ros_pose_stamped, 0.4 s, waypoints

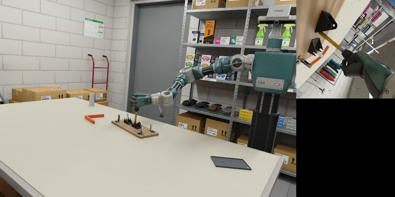R 470 -652 156, -1 -100 -7, 99 0 -14, 0, tips 35 65 102, 20 39 66, 6 37 67, -9 33 62, -21 32 60. Base. Camera 1482 225 420, -79 -58 -18, -60 79 9
pose: {position: {x: 0.4695, y: -0.6524, z: 0.1558}, orientation: {x: 0.480, y: 0.550, z: -0.519, w: 0.445}}
gripper: {position: 0.0000}
thumb: {thumb_x: 0.0350, thumb_y: 0.0647, thumb_z: 0.1022}
index: {index_x: 0.0203, index_y: 0.0388, index_z: 0.0664}
middle: {middle_x: 0.0055, middle_y: 0.0373, middle_z: 0.0669}
ring: {ring_x: -0.0088, ring_y: 0.0334, ring_z: 0.0625}
little: {little_x: -0.0214, little_y: 0.0317, little_z: 0.0599}
base: {forward: 0.0000, left: 0.0000, turn_left: 0.000}

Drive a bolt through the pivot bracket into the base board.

pose: {position: {x: 0.4689, y: -0.6549, z: 0.1555}, orientation: {x: 0.484, y: 0.552, z: -0.514, w: 0.444}}
gripper: {position: 0.0004}
thumb: {thumb_x: 0.0339, thumb_y: 0.0647, thumb_z: 0.1019}
index: {index_x: 0.0211, index_y: 0.0461, index_z: 0.0570}
middle: {middle_x: 0.0052, middle_y: 0.0452, middle_z: 0.0607}
ring: {ring_x: -0.0109, ring_y: 0.0413, ring_z: 0.0553}
little: {little_x: -0.0217, little_y: 0.0393, little_z: 0.0494}
